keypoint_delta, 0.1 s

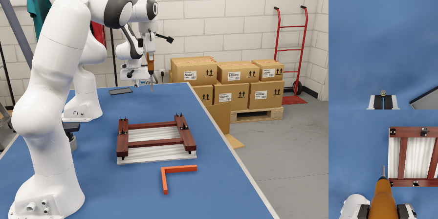R -70 273 1308, 3 100 0, 11 0 -99, 35. L -195 552 1765, 3 96 -26, -95 11 29, 2. Camera 618, -1 38 93, 100 3 0

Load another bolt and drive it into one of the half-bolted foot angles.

R500499500505499464497499534 L532497476507491471499491475
